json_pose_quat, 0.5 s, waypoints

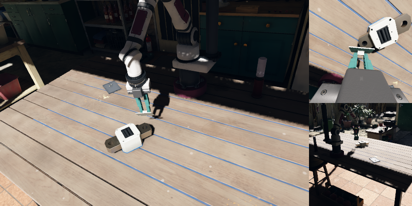R 368 -9 131, -12 -5 -99, 46 -89 -1, 17. Camera 872 454 650, -63 -51 -59, -54 83 -14
{"arm": {"position": [0.368, -0.009, 0.131], "rotation": [0.011, 0.970, 0.234, -0.062], "gripper": 0.017}}

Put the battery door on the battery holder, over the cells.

{"arm": {"position": [0.377, -0.018, 0.133], "rotation": [0.052, 0.909, 0.395, -0.123], "gripper": 0.000}}
